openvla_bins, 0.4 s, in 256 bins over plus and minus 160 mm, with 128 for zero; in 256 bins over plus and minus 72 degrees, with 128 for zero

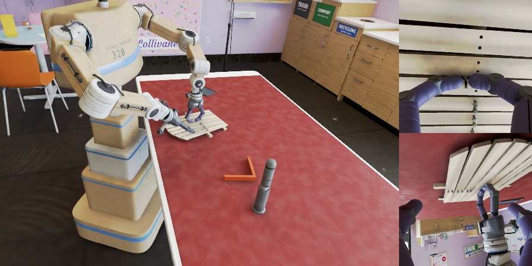R -77 -43 1227, 37 20 91, -72 -56 42, 110, tips 0 -64 146, 0 63 147. L -27 -59 1422, -7 83 56, 80 -29 52, 6, tips 0 12 130, 0 -11 130. Base. Camera 758, 6 -83 -56

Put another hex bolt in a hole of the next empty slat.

128 128 128 128 128 128 222 128 128 128 128 128 128 128 128 128 128 128 128 0 128 125 127 128 131 127 128 128 128
